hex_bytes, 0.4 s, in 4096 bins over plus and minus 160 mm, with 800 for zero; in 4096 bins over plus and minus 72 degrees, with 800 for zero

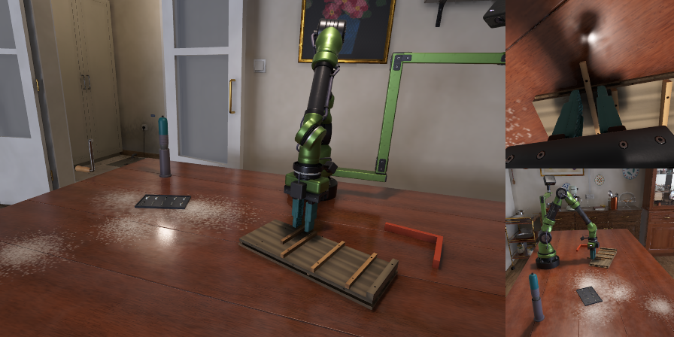R 135 334 690, 0 100 -1, 76 -1 -65, 24. Camera 371, 1 27 96, 100 -3 0

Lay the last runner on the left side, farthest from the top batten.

7AA7FF8337FD8037FFBF9
